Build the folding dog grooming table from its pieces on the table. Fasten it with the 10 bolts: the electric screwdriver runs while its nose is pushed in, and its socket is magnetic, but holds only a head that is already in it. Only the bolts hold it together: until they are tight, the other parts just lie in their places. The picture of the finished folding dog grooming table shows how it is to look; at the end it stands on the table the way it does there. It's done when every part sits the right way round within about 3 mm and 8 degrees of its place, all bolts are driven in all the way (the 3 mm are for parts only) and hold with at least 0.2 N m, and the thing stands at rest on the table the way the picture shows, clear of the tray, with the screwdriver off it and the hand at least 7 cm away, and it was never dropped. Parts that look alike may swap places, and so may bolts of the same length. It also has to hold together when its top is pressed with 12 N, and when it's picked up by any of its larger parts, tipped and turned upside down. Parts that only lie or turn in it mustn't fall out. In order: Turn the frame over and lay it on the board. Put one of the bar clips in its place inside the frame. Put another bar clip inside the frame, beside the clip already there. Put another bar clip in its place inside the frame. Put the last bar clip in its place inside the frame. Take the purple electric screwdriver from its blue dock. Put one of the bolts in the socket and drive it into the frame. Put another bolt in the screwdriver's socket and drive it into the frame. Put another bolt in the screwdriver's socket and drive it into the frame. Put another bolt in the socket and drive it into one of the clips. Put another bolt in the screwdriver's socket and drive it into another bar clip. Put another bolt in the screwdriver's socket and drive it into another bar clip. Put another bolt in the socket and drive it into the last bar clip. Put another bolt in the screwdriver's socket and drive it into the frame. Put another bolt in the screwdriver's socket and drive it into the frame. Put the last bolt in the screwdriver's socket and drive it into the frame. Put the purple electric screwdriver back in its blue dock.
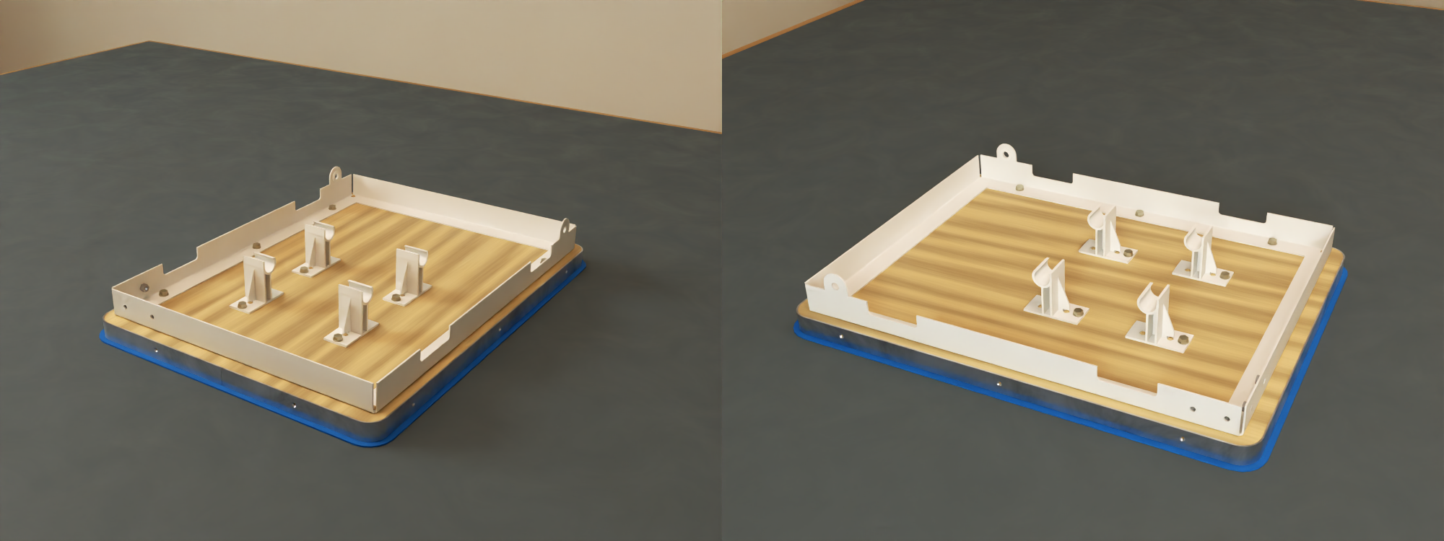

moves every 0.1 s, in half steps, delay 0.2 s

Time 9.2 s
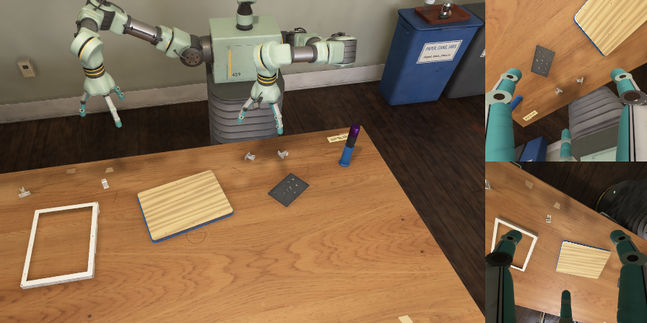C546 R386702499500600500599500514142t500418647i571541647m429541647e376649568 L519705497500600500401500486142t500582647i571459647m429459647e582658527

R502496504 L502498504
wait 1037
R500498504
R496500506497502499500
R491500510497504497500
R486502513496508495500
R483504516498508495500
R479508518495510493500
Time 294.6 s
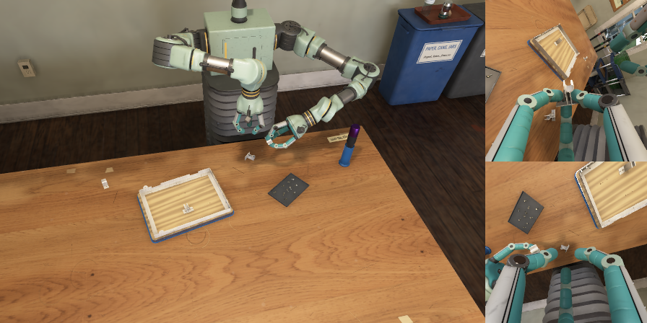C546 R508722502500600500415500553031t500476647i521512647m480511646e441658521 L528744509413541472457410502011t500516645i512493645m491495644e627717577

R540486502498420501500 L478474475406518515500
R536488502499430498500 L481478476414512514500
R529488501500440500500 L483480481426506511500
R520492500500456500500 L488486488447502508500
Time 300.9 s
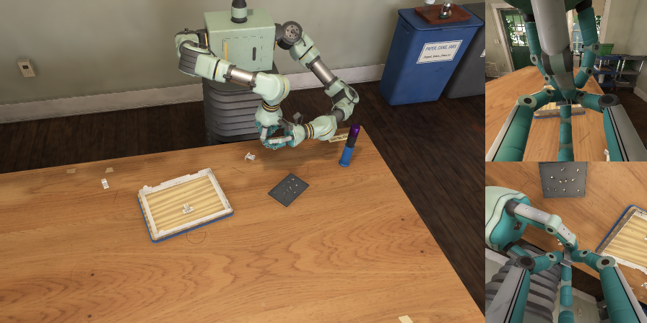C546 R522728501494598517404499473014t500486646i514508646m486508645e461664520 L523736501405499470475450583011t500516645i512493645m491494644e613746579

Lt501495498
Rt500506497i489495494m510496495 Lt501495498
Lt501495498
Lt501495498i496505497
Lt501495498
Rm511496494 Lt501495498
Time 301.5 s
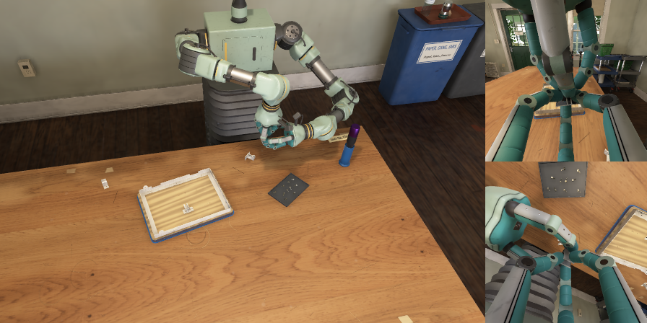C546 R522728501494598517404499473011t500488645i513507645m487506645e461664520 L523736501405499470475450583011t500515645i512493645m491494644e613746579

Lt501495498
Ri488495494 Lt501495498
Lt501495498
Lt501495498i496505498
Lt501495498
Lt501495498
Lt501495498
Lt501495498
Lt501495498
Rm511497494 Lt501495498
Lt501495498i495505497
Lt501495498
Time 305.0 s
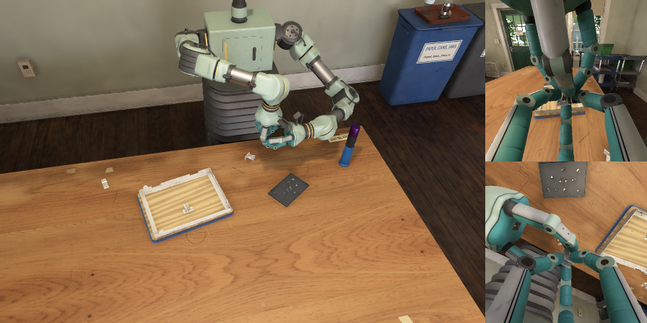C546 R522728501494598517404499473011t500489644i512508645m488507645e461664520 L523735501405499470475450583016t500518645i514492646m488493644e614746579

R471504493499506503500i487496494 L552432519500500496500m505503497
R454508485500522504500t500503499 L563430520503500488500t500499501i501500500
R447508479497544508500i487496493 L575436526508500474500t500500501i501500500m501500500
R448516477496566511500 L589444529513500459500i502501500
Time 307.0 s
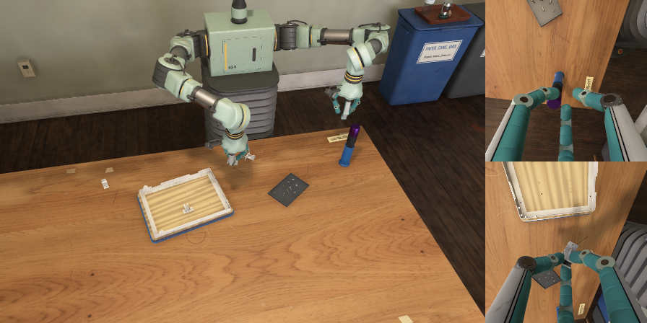C546 R493744483498599517526484595010t500489644i512508645m488507645e438675516 L597723525500600500424500565024t500520647i518490646m483490646e631677586

R459522476498596516500 L496498502
R459522476498596516500
R461522476500596515500
R461522476499596513500
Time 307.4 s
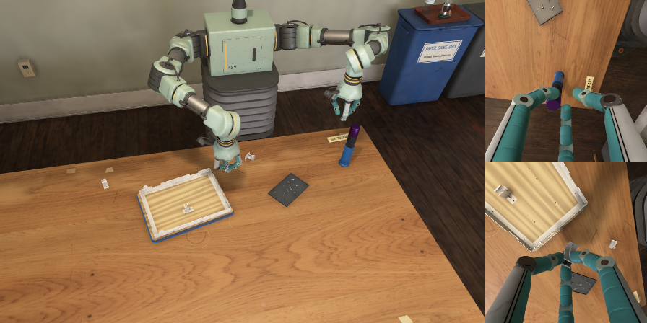C546 R486748478499599517575490565010t500489644i512508645m488507645e434678515 L597724526500600500424500565024t500520647i518490646m483490646e631678586

R461520476499596513500
R461518476499596513500
R462520477499594513500
R459522476500596515500
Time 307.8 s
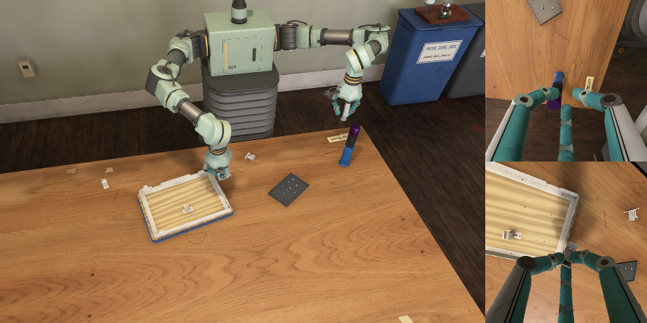C546 R480752474500599517599498513010t500489644i512508645m488507645e432682515 L597724525500600500424500565024t500520647i518490646m483490646e631678586

R459524476500596515500
R459526476500596515500
R462532477501594513500
R462542477501592513500m514497493
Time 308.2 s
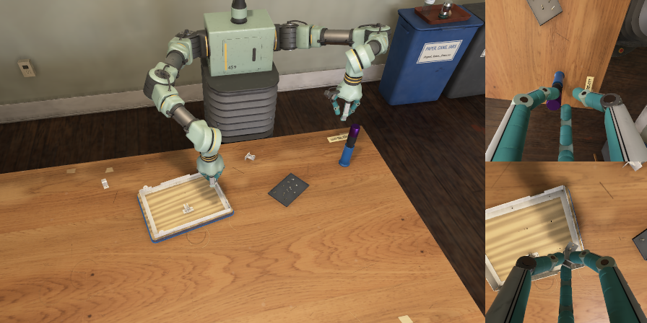C546 R473756469501599517590507457010t500489644i512508645m488507645e430685514 L597724525500600500424500565024t500520647i518490646m483490646e631678586

R466552482501582513500
R475556489500558509500
R485554496500532504500
R494548501
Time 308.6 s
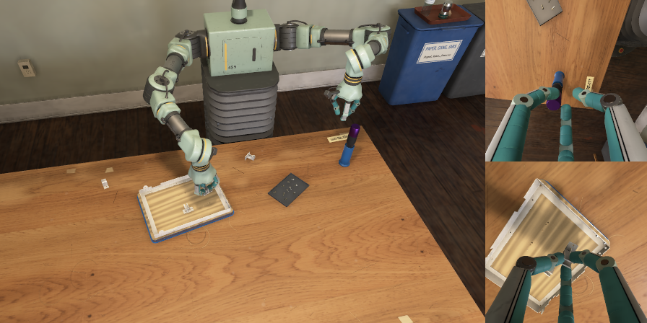C546 R467763465502599517553513416010t500489644i512508645m488507644e429691514 L597724525500600500424500565024t500520647i518490646m483490646e631678586

R499540503
R502526504
R501514502
R499506503
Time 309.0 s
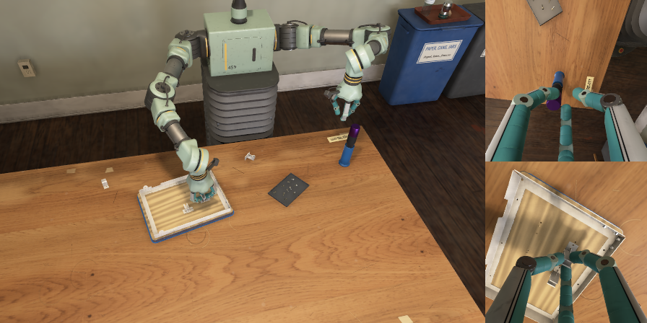C546 R465773464502599517540515410010t500489644i512508645m488507644e429697514 L597724525500600500424500565024t500520647i518490646m483490646e631678586

hold
R499500503
hold
Rt500501499
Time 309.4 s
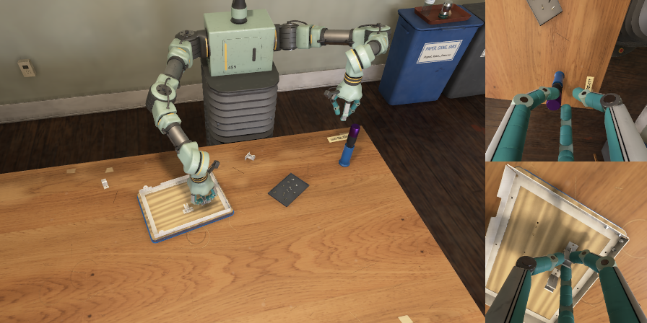C546 R465775464502599517540514410010t500489644i512508645m488507644e430699514 L597724525500600500424500565024t500520647i518490646m483490646e631678586

hold
hold
hold
R497498503
hold
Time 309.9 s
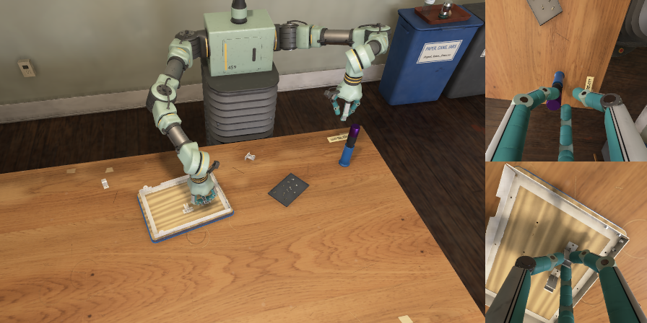C546 R465775464502599517540514410011t500488644i512507645m488507644e430699513 L597724525500600500424500565024t500520647i518490646m483490646e631678586

Ri485496493
hold
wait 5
Rt500501500m514498493
hold
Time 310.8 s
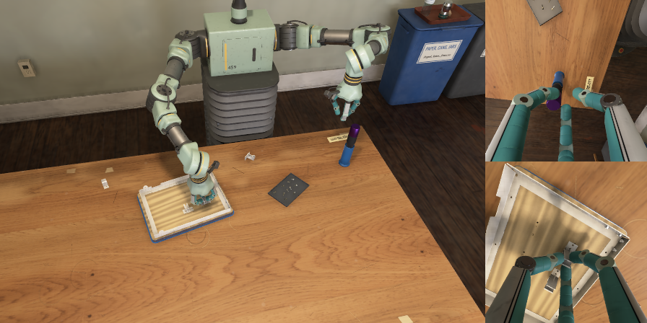C546 R465775464502599517540514410011t500488644i512507645m488507644e430699514 L597724525500600500424500565024t500520647i518490646m483490646e631678586

hold
Rm514498494
hold
hold
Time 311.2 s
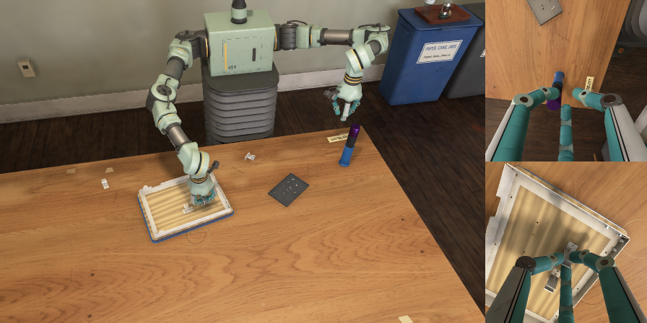C546 R465775464502599517540514410011t500488644i512507645m488507644e430699514 L597724525500600500424500565024t500520647i518490646m483490646e631678586

Rm514498493
hold
hold
hold
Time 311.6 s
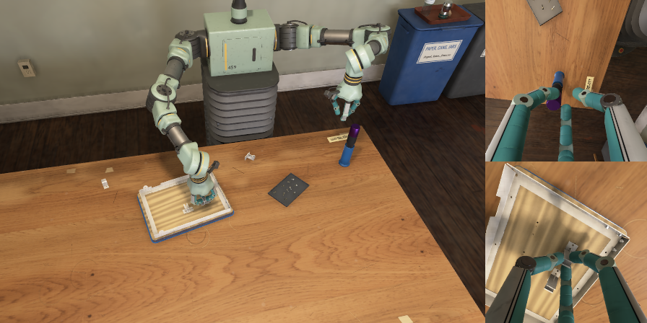C546 R465775464502599517540514410011t500488644i512507645m488507644e430699514 L597724525500600500424500565024t500520647i518490646m483490646e631678586

hold
hold
hold
Rm513498494
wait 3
Rm514498494
Ri485496492
hold
Rm514498493
hold
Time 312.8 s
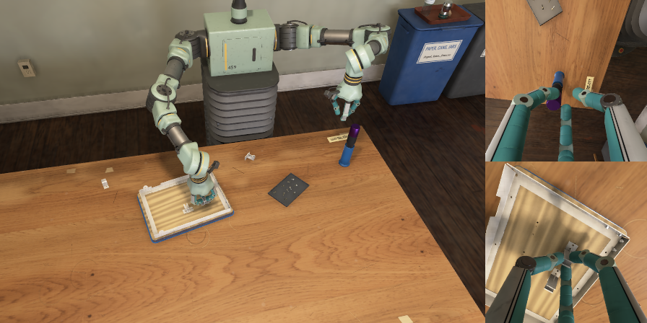C546 R465775464502599517540514410011t500488644i512507645m488507645e430699514 L597724525500600500424500565024t500520647i518490646m483490646e631678586

Ri485497492
Rm513498494
Ri486497493
hold
hold
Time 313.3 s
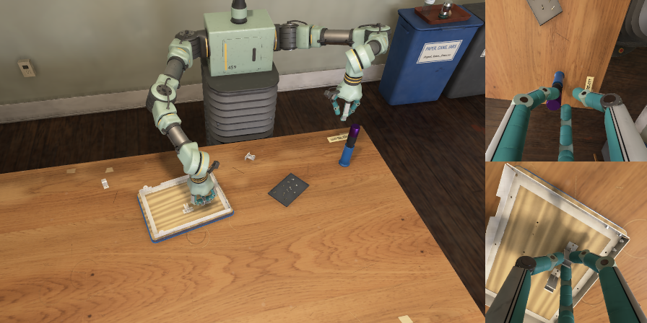C546 R465775464502599517540514410011t500488644i512507645m488507645e430699514 L597724525500600500424500565024t500520647i518490646m483490646e631678586

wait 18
Rm514499494
hold
hold
hold
Ri485497492
hold
hold
hold
Ri486497493
hold
hold
hold
hold
Ri485497492m514498493
R500498504498500501500
R502502504495500502500e502496499
R502504504490500502500i486497493m513499494
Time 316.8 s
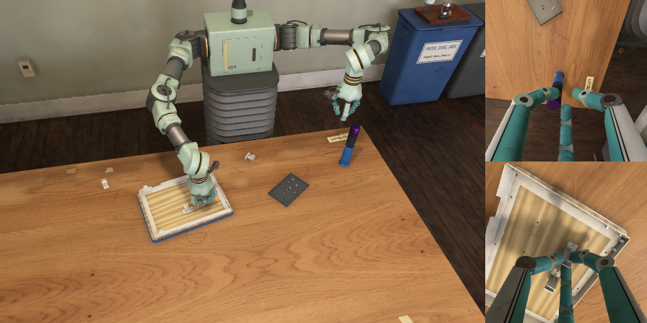C546 R465775464502599517540514410011t500488644i512507645m488507645e430699514 L597724525500600500424500565024t500520647i518490646m483490646e631678586

R503508503486500502500
R504510505487500501500
R502508504m514498494
R499506503
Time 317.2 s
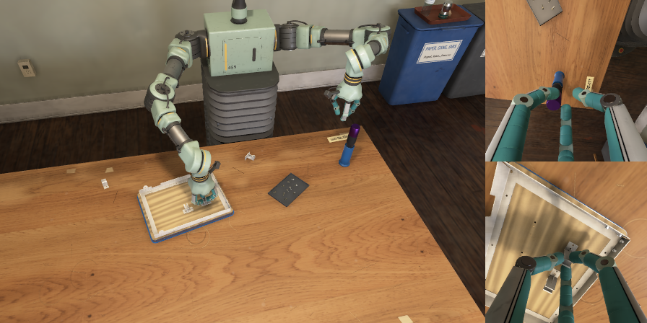C546 R466776464501599512540511409011t500488644i512507645m488507645e428698514 L597724525500600500424500565024t500520647i518490646m483490646e631678586

R499504503
Ri485497492m514498493
hold
R500502504i486498493m514499494
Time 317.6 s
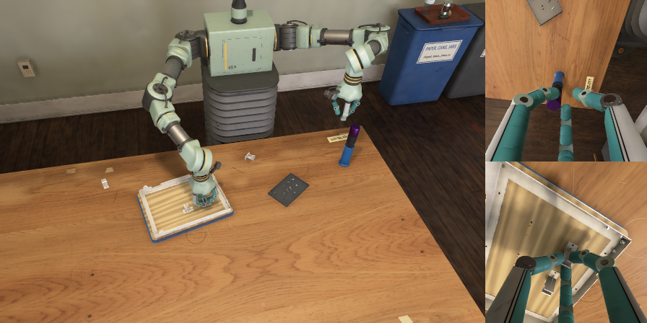C546 R466778464501600508540507409011t500488644i512507645m488507645e426698514 L597724526500600500424500565024t500520647i518490646m483490646e631678586

Rm513499494
hold
hold
Ri486497493
hold
hold
hold
hold
hold
hold
hold
hold
hold
hold
hold
hold
hold
hold
hold
hold
Rm514498494
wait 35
Rm514498493
hold
hold
hold
Ri486498493
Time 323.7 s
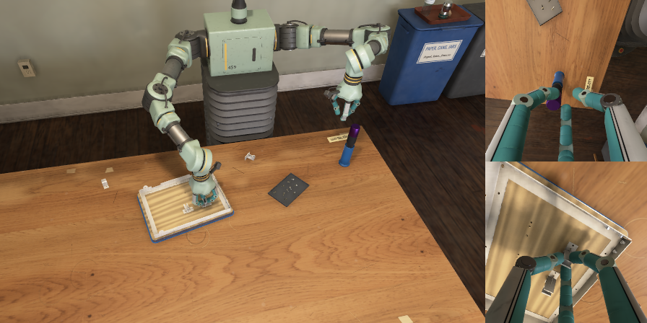C546 R466778464501600508540507409011t500488644i512507645m488507644e426698514 L597724526500600500424500565024t500520647i518490646m483490646e631678586

hold
hold
hold
hold
hold
hold
hold
hold
hold
hold
hold
hold
Rm514499494
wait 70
Ri487498494
hold
hold
Ri486497493
Rt499500500i493499497m507499497
Ri499500500m501500500
Rt500498500i501501500m499501500
Rt500497500i502501500m498501500
Rm499501500
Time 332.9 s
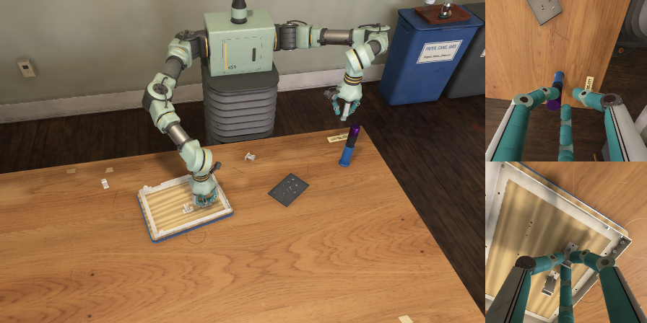C546 R466778464501600508540508409012t500488644i513508645m486507645e426698514 L597724525500600500424500565024t500520647i518490646m483490646e631678586

hold
Rt500493501i505503501m495503501
Rt500492502i506503501m494504501
Rt500493502
